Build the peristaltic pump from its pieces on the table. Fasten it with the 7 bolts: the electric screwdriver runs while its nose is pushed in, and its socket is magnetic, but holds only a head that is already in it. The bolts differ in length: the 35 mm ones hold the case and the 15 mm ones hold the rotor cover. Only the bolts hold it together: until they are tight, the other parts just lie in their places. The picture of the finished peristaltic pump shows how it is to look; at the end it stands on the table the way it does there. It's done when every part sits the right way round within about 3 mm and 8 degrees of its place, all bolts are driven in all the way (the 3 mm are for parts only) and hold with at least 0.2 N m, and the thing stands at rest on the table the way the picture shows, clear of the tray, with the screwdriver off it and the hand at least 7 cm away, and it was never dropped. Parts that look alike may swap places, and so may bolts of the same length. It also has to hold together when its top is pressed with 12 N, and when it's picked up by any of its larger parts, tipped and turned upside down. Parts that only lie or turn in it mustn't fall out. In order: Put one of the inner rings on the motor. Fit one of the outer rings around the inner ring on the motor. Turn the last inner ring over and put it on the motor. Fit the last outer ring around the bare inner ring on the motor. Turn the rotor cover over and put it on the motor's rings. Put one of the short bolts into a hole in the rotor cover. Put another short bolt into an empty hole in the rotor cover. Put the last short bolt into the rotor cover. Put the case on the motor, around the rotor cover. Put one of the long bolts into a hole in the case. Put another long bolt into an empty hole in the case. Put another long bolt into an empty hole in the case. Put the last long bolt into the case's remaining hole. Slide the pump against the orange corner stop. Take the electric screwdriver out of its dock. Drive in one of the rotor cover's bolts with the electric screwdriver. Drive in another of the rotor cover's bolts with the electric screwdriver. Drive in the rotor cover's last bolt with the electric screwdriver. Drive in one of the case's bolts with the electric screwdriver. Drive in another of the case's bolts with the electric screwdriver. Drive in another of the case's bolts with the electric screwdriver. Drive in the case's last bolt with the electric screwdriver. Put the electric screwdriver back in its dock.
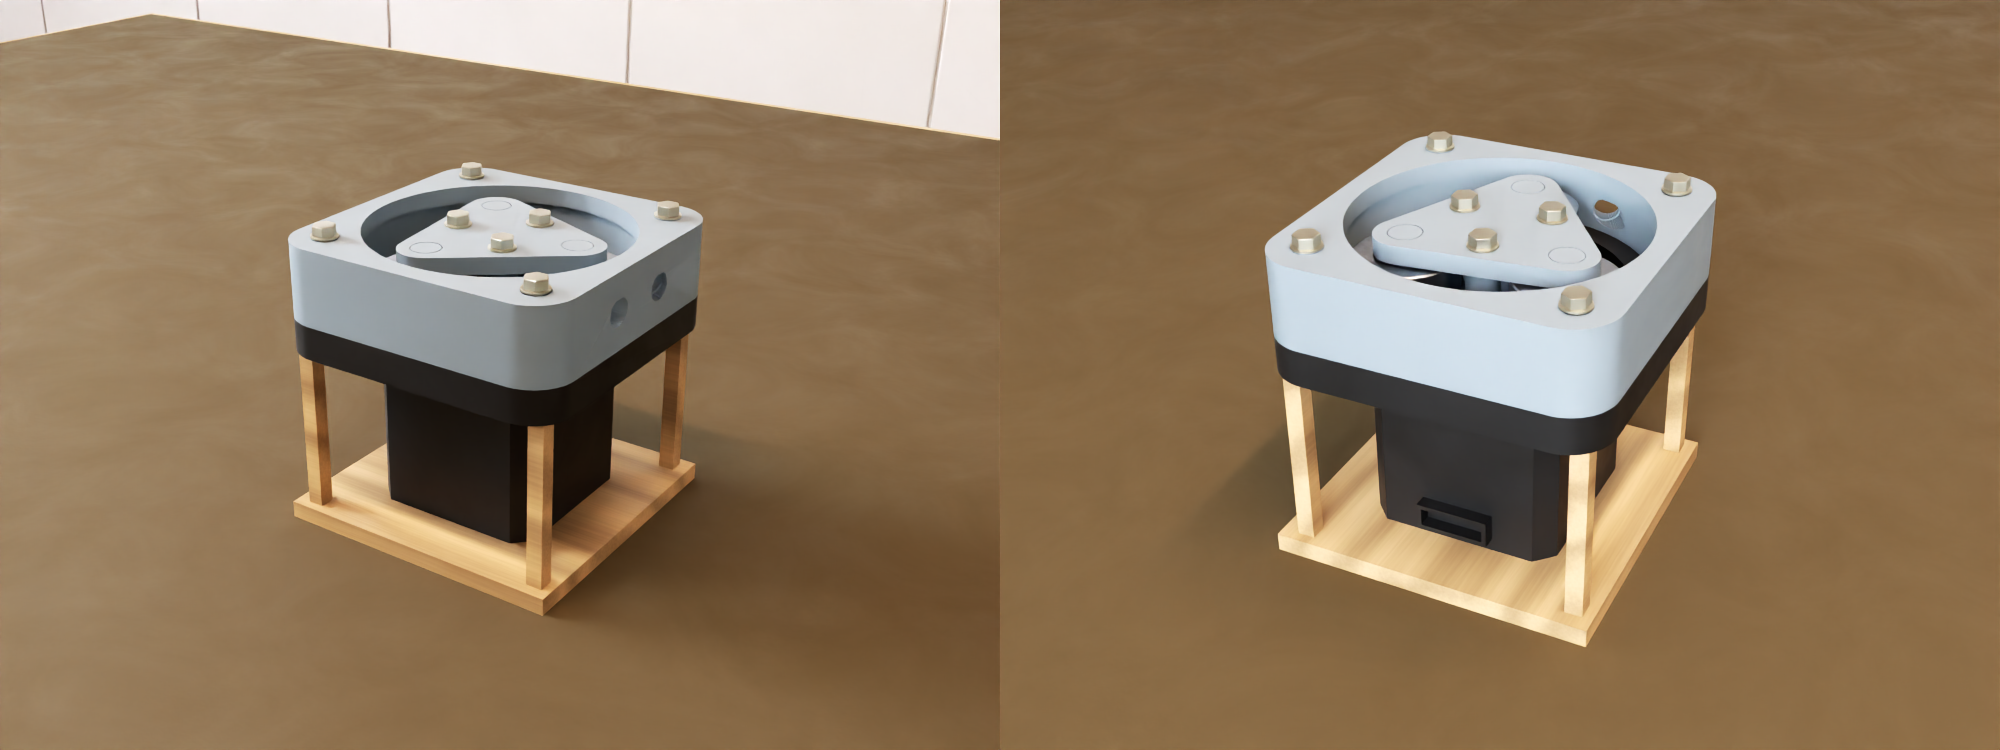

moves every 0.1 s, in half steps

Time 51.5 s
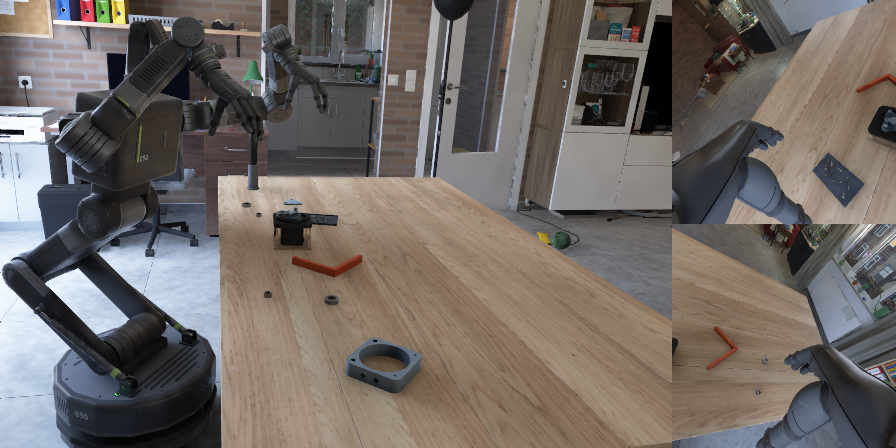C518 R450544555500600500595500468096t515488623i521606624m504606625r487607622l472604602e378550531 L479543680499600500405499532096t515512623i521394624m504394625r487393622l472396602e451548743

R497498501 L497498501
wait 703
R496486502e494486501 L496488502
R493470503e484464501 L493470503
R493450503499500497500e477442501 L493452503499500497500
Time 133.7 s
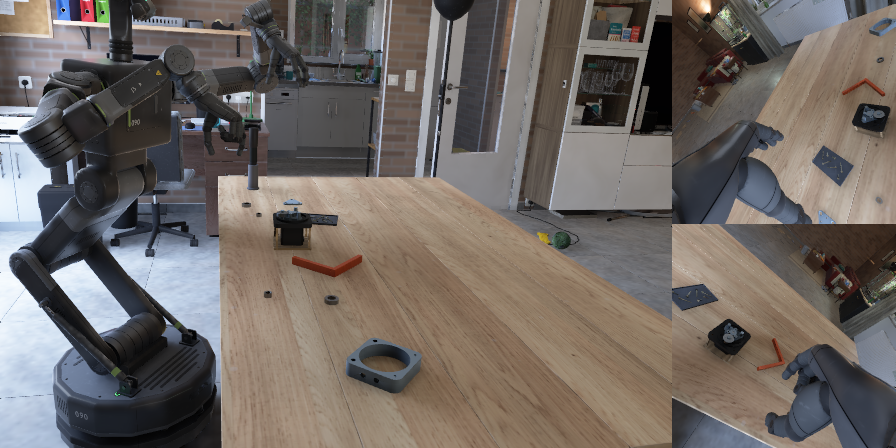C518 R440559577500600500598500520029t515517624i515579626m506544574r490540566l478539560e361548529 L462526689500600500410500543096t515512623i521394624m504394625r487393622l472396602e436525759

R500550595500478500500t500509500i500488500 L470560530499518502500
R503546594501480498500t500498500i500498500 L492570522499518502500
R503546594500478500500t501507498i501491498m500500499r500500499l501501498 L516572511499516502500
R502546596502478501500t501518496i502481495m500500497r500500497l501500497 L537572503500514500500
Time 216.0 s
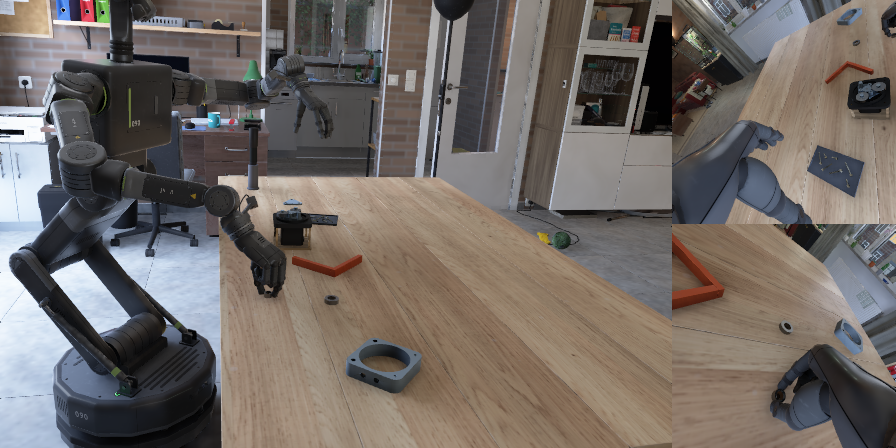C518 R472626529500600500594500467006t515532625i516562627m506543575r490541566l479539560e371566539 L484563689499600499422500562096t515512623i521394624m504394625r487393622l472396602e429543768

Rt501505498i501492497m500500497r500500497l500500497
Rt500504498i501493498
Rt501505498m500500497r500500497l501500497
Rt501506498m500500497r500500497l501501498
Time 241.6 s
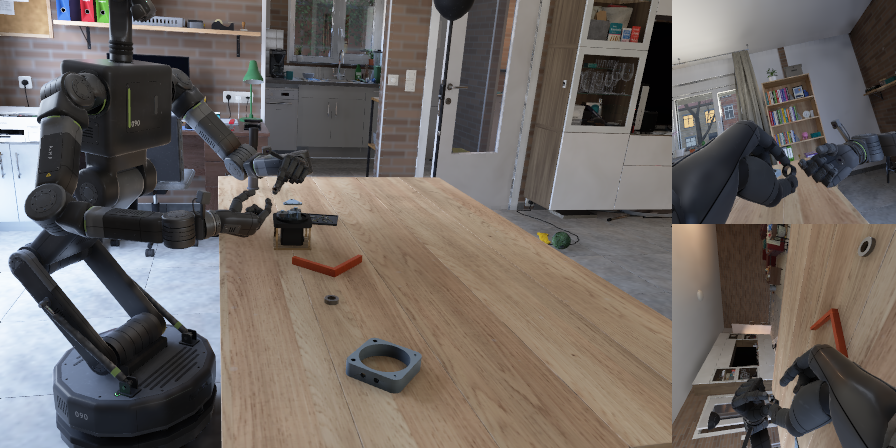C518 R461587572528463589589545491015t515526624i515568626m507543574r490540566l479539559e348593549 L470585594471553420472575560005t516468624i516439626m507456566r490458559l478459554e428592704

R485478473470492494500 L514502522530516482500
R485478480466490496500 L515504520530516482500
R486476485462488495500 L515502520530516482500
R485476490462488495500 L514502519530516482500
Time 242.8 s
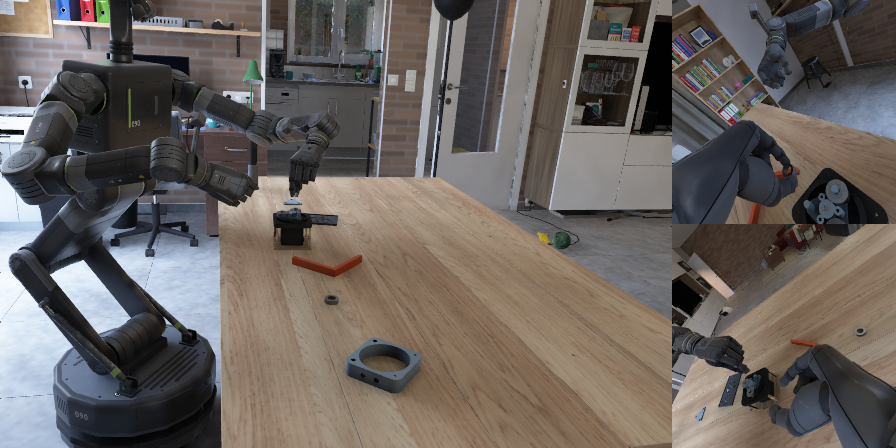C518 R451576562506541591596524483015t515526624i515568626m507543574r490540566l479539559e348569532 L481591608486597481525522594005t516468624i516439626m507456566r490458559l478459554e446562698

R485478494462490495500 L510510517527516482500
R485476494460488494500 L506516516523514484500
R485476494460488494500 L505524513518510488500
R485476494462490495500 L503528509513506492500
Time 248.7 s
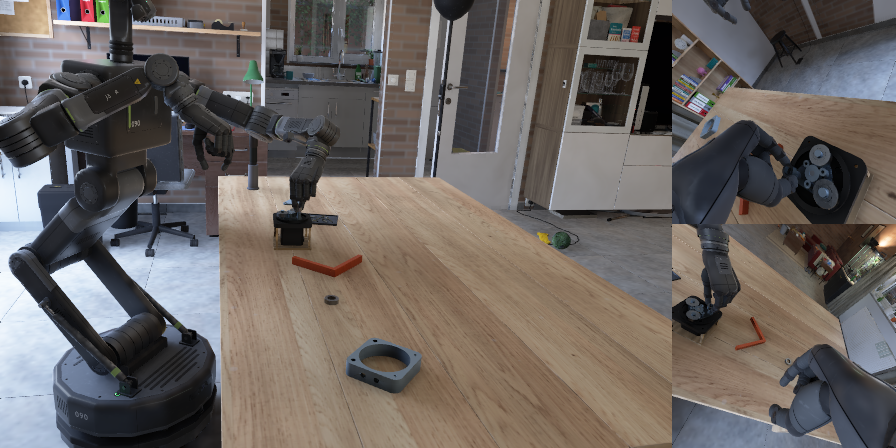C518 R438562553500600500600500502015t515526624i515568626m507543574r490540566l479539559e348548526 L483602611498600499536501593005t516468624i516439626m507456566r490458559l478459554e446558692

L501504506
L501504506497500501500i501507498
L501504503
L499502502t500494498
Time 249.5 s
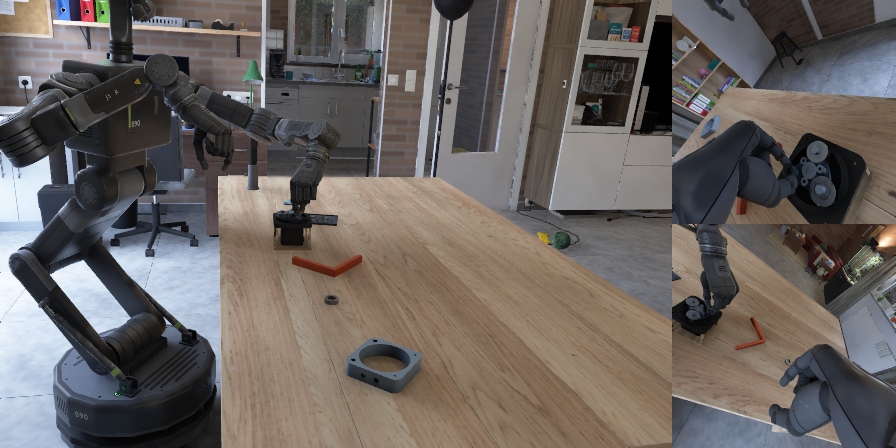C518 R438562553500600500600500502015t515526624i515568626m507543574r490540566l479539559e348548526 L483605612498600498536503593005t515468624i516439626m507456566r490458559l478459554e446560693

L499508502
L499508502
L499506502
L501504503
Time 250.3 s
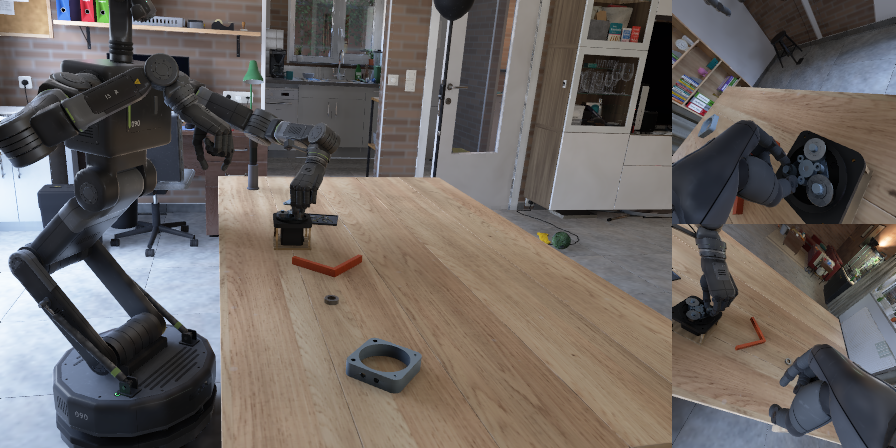C518 R438562553500600500600500502015t515526624i515568626m507543574r490540566l479539559e348548526 L483607612498600498536503593005t516468624i516439626m507456566r490458559l478459554e446561692

L499498502
hold
hold
hold
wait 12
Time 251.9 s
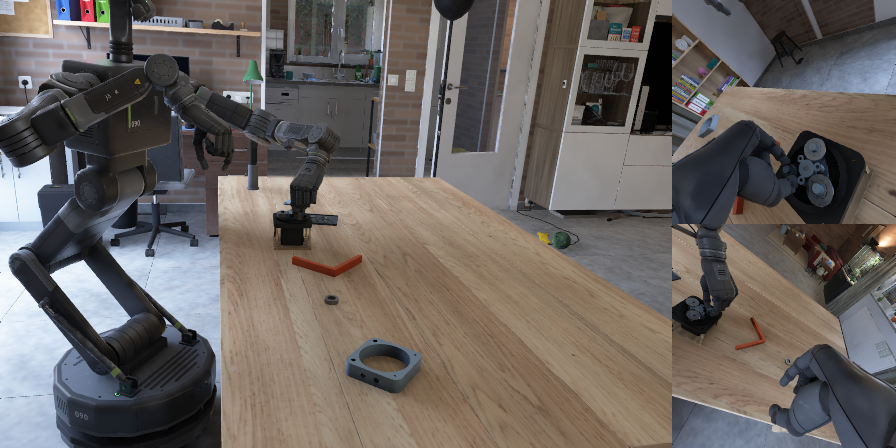C518 R438562553500600500600500502015t515526624i515568626m507543574r490540566l479539559e348548526 L483607612498600498536503593005t515468624i516439626m507456566r490458559l478459554e446561692

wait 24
Lt500497499i500503499
Lt500499500i500501500
Lt500501500i500499500
Lt500502500i500498500
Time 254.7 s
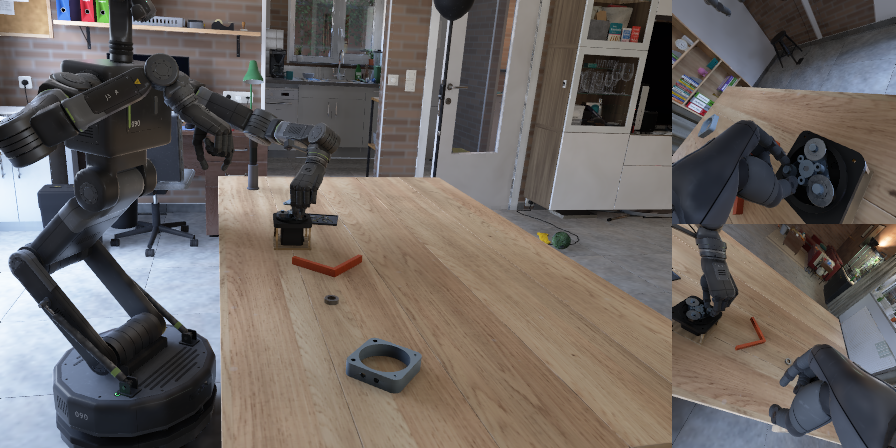C518 R438562553500600500600500502015t515526624i515568626m507543574r490540566l479539559e348548526 L483607612498600498536503593007t515469624i516438626m507456566r490458559l478459554e446561692

Lt500503500i500498500
Lt500503500i500497500
Lt500503500i500496500m500500502r500500502l500500501
Lm500500505r500502503l500502503
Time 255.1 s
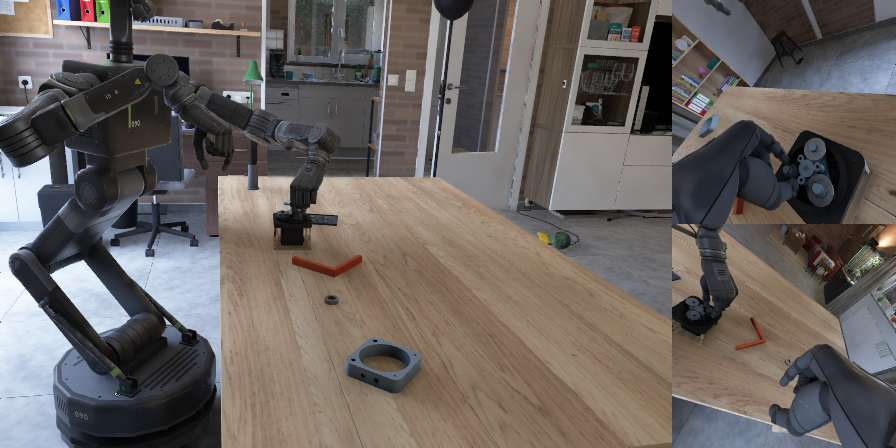C518 R438562553500600500600500502015t515526624i515568626m507543574r490540566l479539559e348548526 L484607612497600498536503593012t515472624i516434626m507456567r490459560l478460554e446561692

Lr500502503
Lm500500505r500501503l501501503
Lm500500502
Lm499500502r500500502l500500502
Lm499500502r500500502
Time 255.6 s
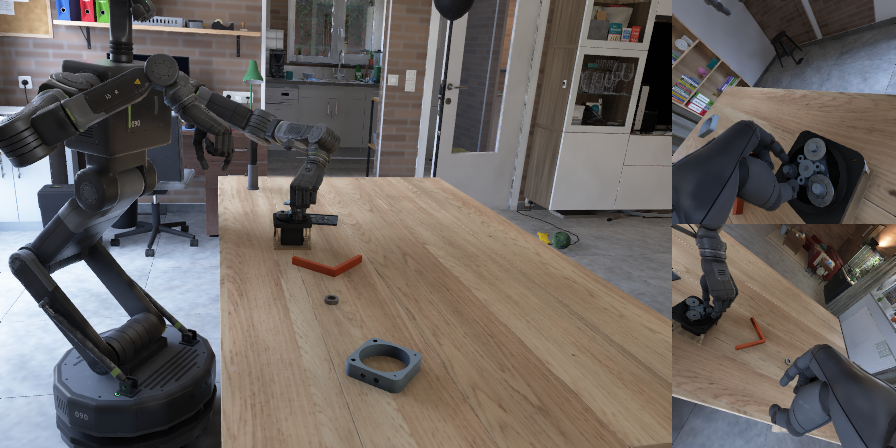C518 R438562553500600500600500502015t515526624i515568626m507543574r490540566l479539559e348548526 L484607612497600498536503593013t515473624i516433626m507457572r490460564l479461558e446561692

Ll500500501
Lm500500501
hold
Ll500500501
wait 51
L498494503
L498488503
L498478503
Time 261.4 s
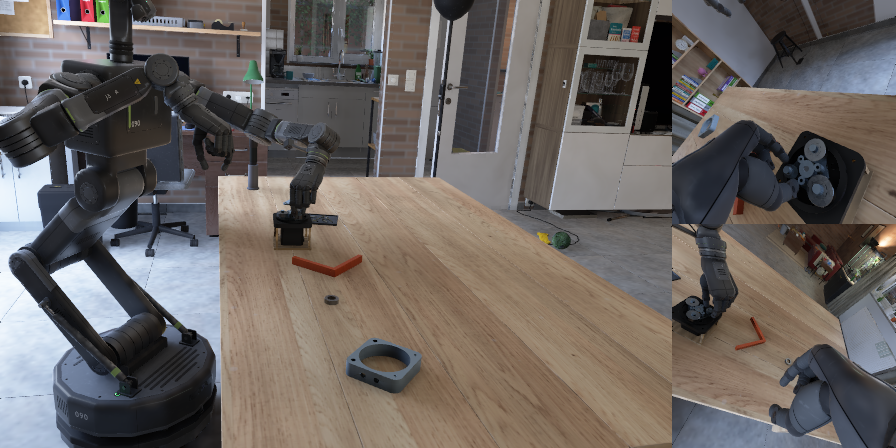C518 R438562553500600500600500502015t515526624i515568626m507543574r490540566l479539559e348548526 L483606612498600498536503593013t515473624i516432626m506457574r490460566l479461560e446561692

L498468506500498500500
L497460515500492500500
L498456528500486500500
L499454543500480500500
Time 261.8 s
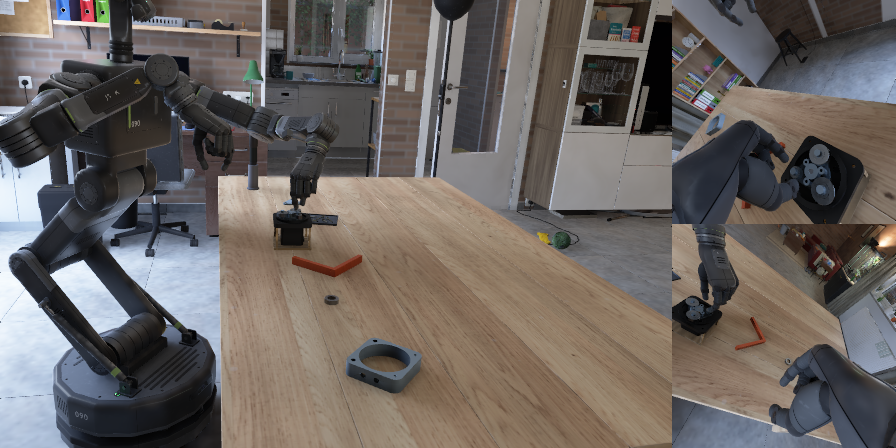C518 R438562553500600500600500502015t515526624i515568626m507543574r490540566l479539559e348548526 L483599614498600498531503595013t515473624i516432626m506457574r490460566l479461560e447559697

L500452556500474500500
L498454569500468500500
L497458581500464500500
L498464587500462500500
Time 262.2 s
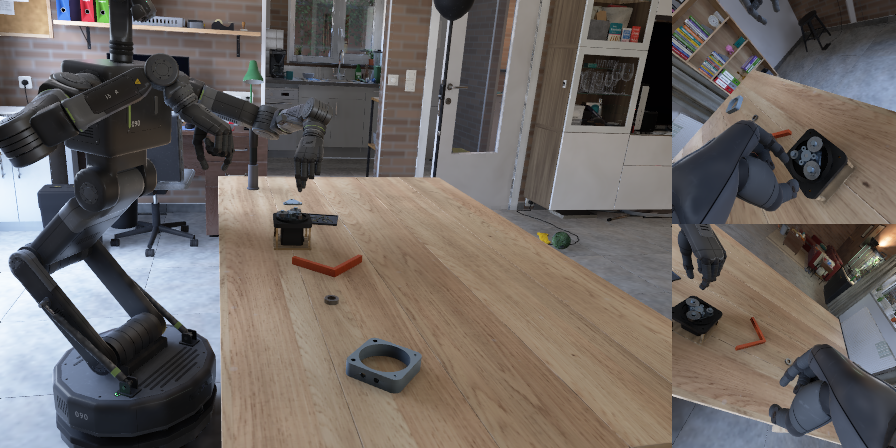C518 R438562553500600500600500502015t515526624i515568626m507543574r490540566l479539559e348548526 L484590628499600498510502599013t515473624i516432626m506457574r490460566l479461560e448560716

L500464588502460501500e488488594
L498462587502460501500
L497458588502460501500
L498460591502460501500
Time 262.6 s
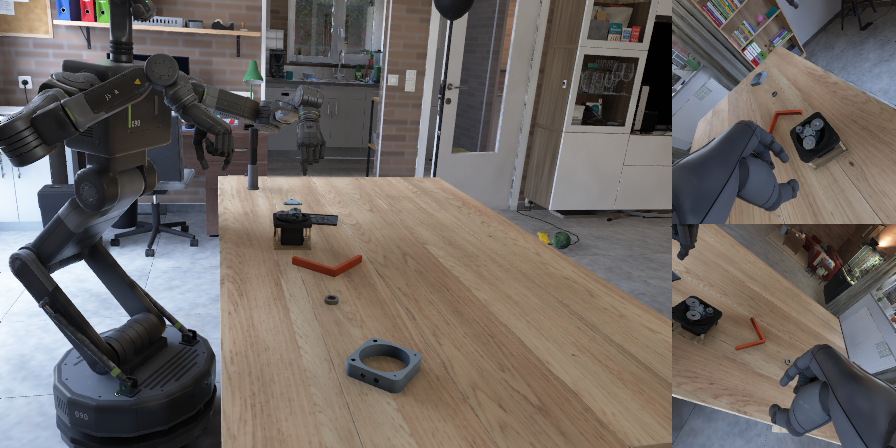C518 R438562553500600500600500502015t515526624i515568626m507543574r490540566l479539559e348548526 L484582646499600499481501598013t515473624i516432626m506457574r490460566l479461560e445557735

L497460588502460501500
L497462585502460501500
L497460585500460500500
L498460584500460500500
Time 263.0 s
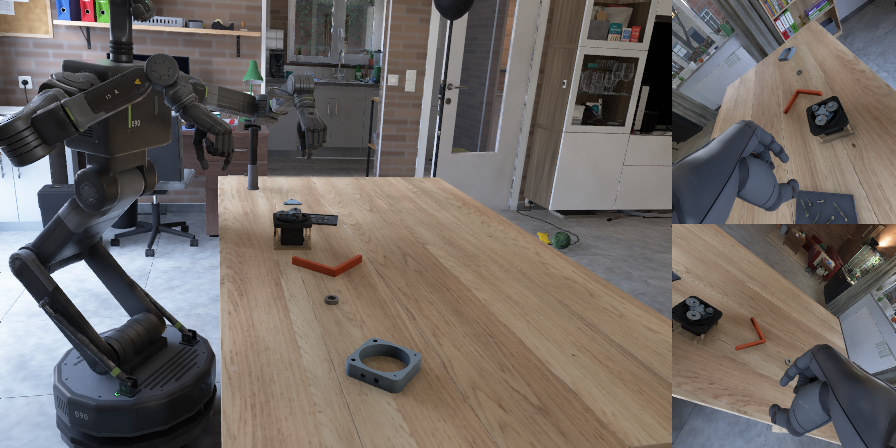C518 R438562553500600500600500502015t515526624i515568626m507543574r490540566l479539559e348548526 L484574664499600499454501589013t515473624i516432626m506457574r490460566l479461560e440553751

L499460582502460501500
L499462579502462501500
L498464577503464499500e469470549
L496470565503470499500
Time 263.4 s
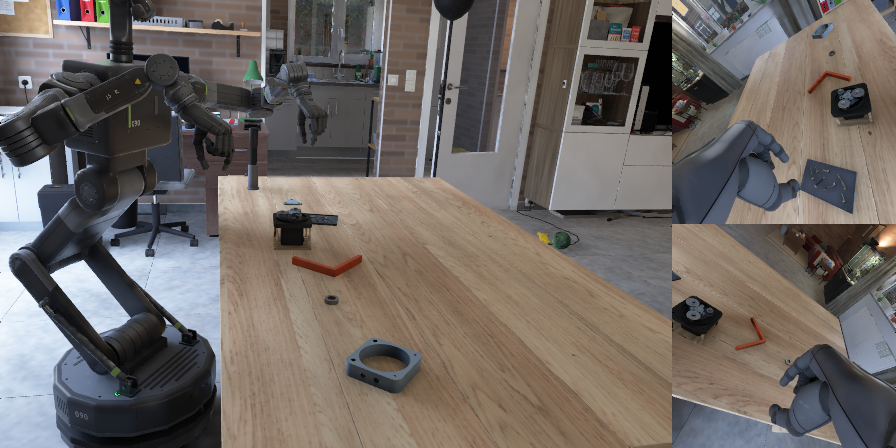C518 R439562553500600500600500502015t515526624i515568626m507543574r490540566l479539559e348548526 L484567681500600499431500572013t515473624i516432626m506457574r490460566l479461560e433548762

L496476551500478500500
L498482535500484500500
L498488523502490501500
hold
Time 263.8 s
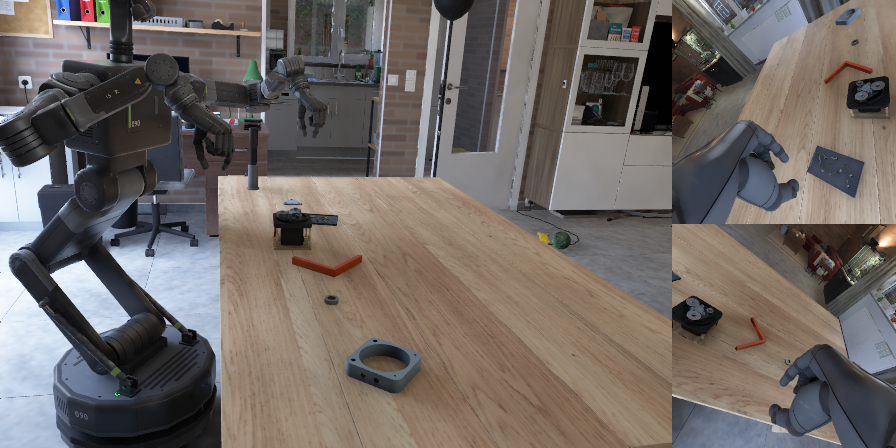C518 R438562554500600500600500502015t515526624i515568626m507543574r490540566l479539559e348548526 L484563689500600500422500563013t515473624i516432626m506457574r490460566l479461560e430545767

hold
hold
hold
hold
B500499501
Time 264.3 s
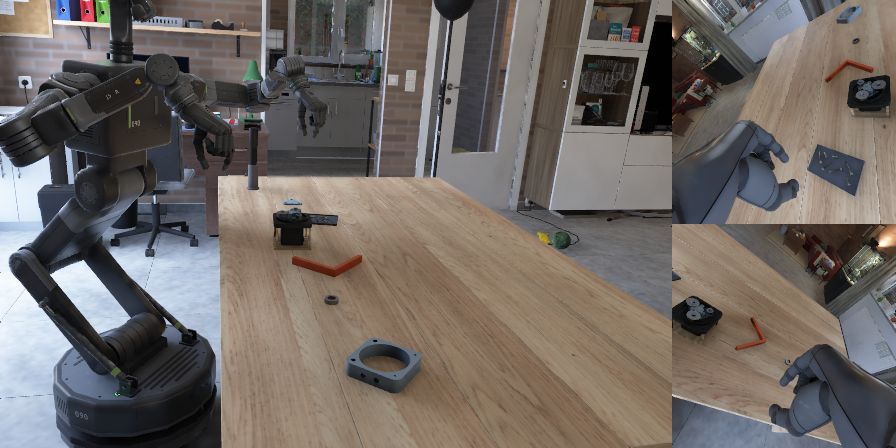C518 R439562553500600500600500502015t515526624i515568626m507543574r490540566l479539559e348548526 L484563689499600500422499563013t515473624i516432626m506457574r490460566l479461560e430545767

B499495507
B498487520
L497496498 B497477534
B496468547
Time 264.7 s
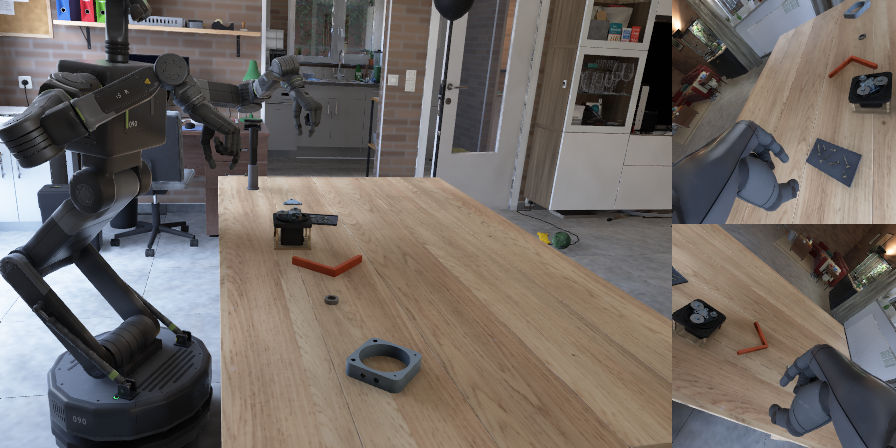C518 R443562555500600500600500510015t515526624i515568626m507543574r490540566l479539559e354548521 L479564694499600500417499556013t515473624i516432626m506457574r490460566l479461560e421545766

B495461557
B494457565
B494453571
B494451573
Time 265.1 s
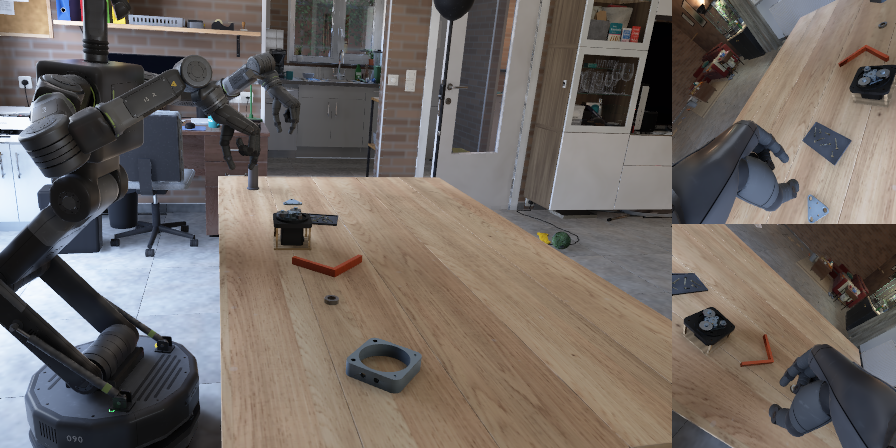C518 R454562558500600500596500530015t515526624i515568626m507543574r490540566l479539559e373548508 L461563702499600500408499539013t515473624i516432626m506457574r490460566l479461560e392545762

B495452571
B495455567
B495459560
B495465552
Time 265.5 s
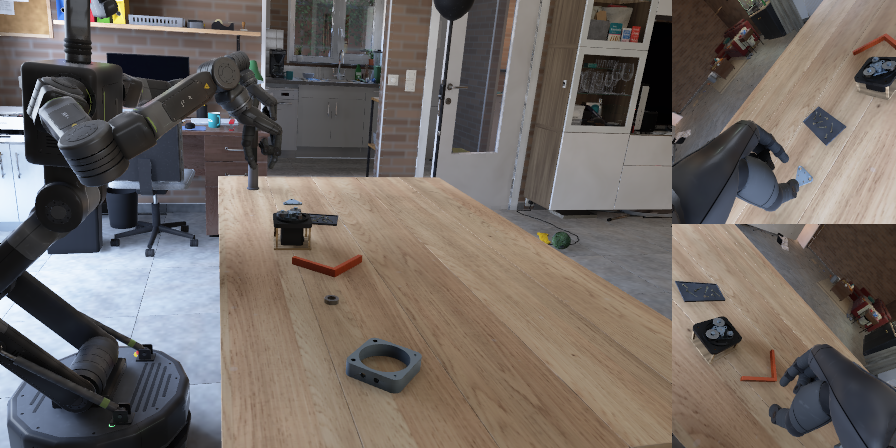C518 R465562563500600500588500548015t515526624i515568626m507543574r490540566l479539559e395548499 L443563705499600500402499520013t515473624i516432626m506457574r490460566l479461560e362545751

B497474540
B498483527
B499492511
hold
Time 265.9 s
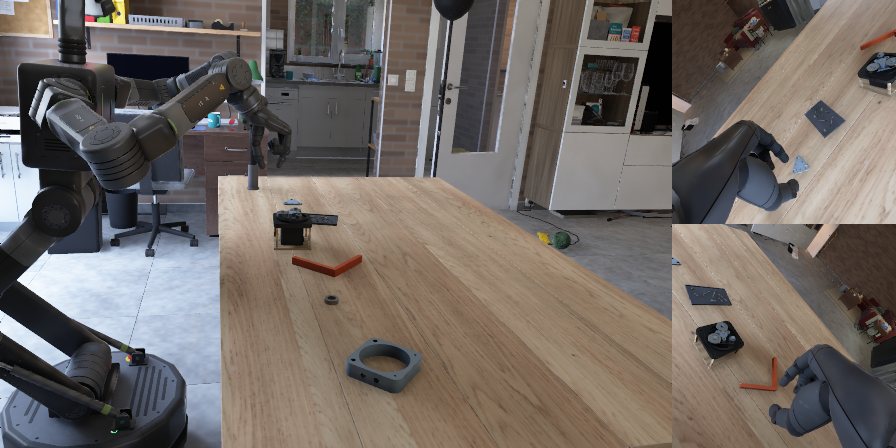C518 R468562566500600500585500553015t515526624i515568626m507543574r490540566l479539559e406548497 L437563706499600500401499513013t515473624i516432626m506457574r490460566l479461560e350545744

hold
hold
hold
hold
